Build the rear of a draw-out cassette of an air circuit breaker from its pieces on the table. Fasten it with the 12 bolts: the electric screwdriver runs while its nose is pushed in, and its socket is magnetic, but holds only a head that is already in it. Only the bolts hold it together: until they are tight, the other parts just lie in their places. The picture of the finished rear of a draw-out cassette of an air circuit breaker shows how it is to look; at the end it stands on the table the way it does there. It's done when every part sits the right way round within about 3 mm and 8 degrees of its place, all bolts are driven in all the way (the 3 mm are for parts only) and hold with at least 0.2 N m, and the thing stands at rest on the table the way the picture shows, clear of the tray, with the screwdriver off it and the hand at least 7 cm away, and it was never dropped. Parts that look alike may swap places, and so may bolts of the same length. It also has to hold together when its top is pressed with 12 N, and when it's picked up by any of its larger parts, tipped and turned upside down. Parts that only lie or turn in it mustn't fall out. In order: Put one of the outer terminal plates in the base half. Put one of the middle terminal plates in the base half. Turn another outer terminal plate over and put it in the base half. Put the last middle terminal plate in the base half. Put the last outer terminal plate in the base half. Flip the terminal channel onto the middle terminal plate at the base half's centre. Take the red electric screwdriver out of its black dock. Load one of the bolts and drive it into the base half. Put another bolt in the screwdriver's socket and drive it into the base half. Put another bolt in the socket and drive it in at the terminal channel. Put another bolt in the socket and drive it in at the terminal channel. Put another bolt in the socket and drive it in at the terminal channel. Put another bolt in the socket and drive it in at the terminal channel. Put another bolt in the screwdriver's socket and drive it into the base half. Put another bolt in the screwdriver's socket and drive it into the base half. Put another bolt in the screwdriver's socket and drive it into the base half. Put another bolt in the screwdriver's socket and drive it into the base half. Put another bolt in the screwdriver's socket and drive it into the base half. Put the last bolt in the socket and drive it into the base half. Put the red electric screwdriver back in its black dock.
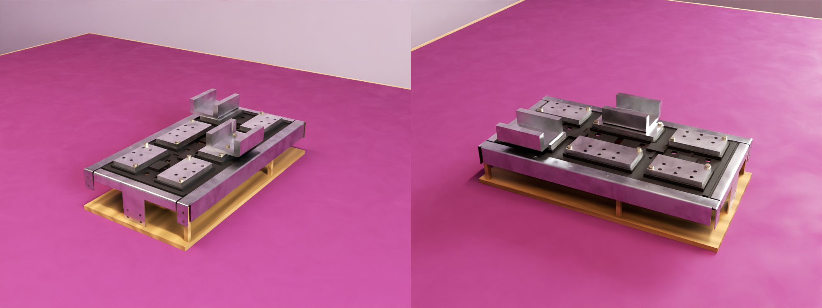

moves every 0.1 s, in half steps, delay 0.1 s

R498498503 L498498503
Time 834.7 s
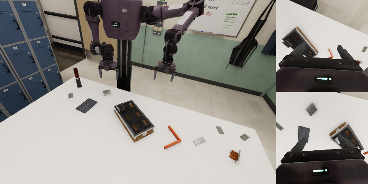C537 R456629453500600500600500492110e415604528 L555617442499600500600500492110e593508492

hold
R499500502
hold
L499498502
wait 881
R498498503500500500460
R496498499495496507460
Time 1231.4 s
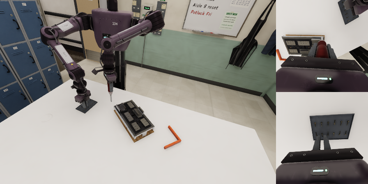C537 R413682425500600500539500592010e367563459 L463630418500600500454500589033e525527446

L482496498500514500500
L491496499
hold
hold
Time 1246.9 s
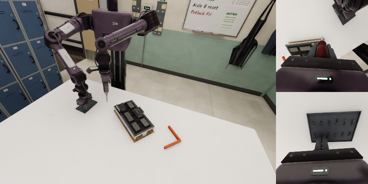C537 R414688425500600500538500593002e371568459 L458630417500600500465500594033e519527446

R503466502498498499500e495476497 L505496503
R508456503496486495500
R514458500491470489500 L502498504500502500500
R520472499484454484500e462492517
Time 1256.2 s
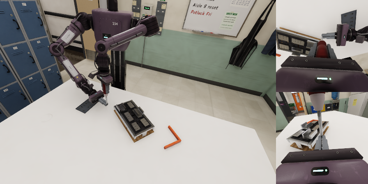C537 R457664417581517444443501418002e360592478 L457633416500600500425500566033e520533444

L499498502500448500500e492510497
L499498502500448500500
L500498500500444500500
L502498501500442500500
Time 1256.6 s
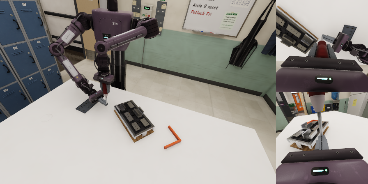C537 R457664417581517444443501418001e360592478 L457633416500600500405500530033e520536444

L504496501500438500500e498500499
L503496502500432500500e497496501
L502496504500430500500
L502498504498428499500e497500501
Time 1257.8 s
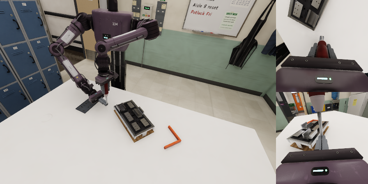C537 R457664417581517444443501418001e360593478 L457634417500600501447500415033e521537443

hold
hold
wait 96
R500498500500500500514
R500498500500500500507
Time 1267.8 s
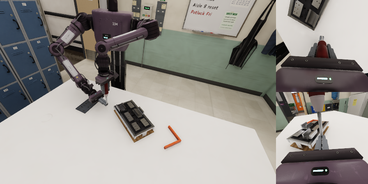C537 R457664417581517444443501418002e360592478 L457634417499600500448500415033e521537443

hold
hold
hold
hold
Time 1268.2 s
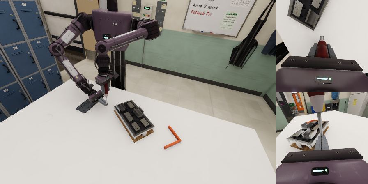C537 R457664416581517444443501418009e360592478 L458634417500600500448500415033e521537443

hold
R490496510
R476494520500500500503
R460502523507500512500 L507486500498504499500
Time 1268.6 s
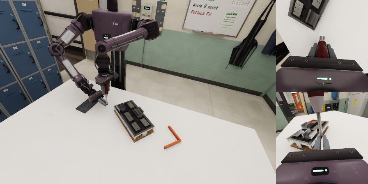C537 R456664417581517444443501418007e359592478 L457634417499600501448501415033e521537443

R449514525515500527500e448452515 L514474497498512499500
R443524524524498543500 L530470491500522500500
R441532523532498556500 L547474488500534500500
R440536520536496561500e471432490 L560484483500544500500
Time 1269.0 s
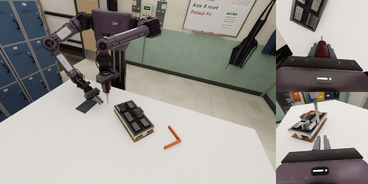C537 R445667422576538447443499418011e349582481 L461630416500600501440501420033e524534444

R438536520538496562500 L568490479500550500500
R434534523538496562500 L571496478499552502500
R434532523538494562500 L571502478497554501500
R434528523537494559500 L567516480498550499500
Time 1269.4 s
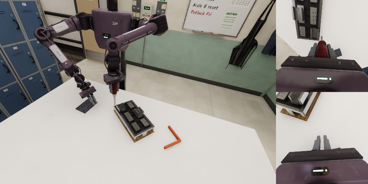C537 R431674427549580466447497415011e346568476 L475628411500600500415500448033e533530448

R436524519535496555500 L557530483500544500500e514502505
R447518517529498546500 L541538489500534500500
R459512513523498537500 L526536494498520499500
R470508511518498527500 L513528499498510499500
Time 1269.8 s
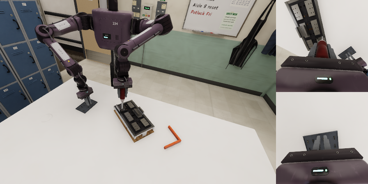C537 R417680431514599490451498413011e357563465 L487635406500600500402500479033e538531449

R482504509512498518500 L503518502
R489502505 L498508503e496518495
R496500502501500503500
L501496503
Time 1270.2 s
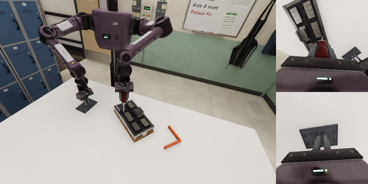C537 R413681432500600499452500412011e363563461 L489640406500600499401500483033e539534449

hold
hold
hold
hold
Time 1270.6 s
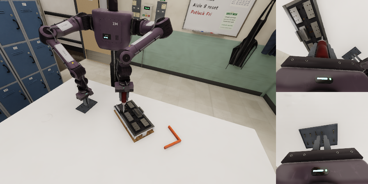C537 R413681432500600499452499412011e364563461 L489640406500600499401500483033e539534449

hold
hold
hold
hold
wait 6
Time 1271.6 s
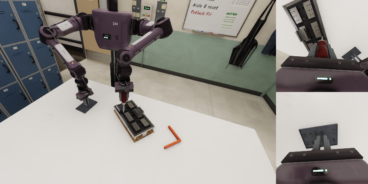C537 R413681432500600499452499412011e364563461 L489640406500600499401500483033e539534449

hold
hold
hold
hold
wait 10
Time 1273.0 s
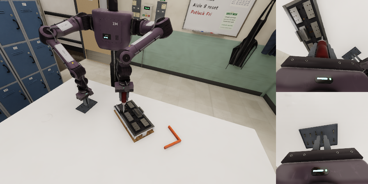C537 R413681432500600499452499412011e364563461 L489640406500600499401500483033e539534449

hold
hold
hold
hold
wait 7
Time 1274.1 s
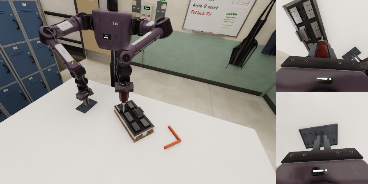C537 R413681432500600499452499412011e364563461 L489640406500600499401500483033e539534449

hold
hold
hold
hold
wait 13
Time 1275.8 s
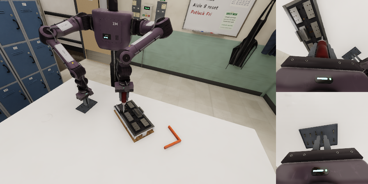C537 R413681432500600499452499412011e364563461 L489640406500600499401500483033e539534449

hold
hold
hold
hold
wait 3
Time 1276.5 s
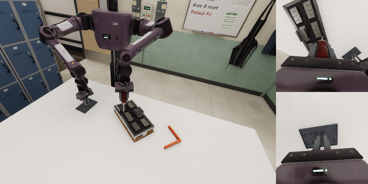C537 R413681432500600499452499412011e364563461 L489640406500600499401500483033e539534449

hold
hold
hold
hold
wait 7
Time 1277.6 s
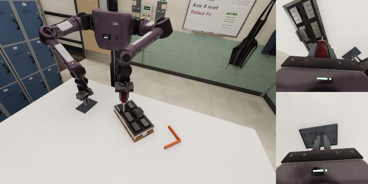C537 R413681432500600499452499412011e364563461 L489640406500600499401500483033e539534449

hold
hold
hold
hold
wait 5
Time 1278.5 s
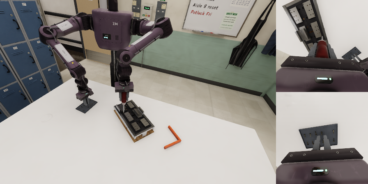C537 R413681432500600499452499412011e364563461 L489640406500600499401500483033e539534449

hold
hold
hold
hold
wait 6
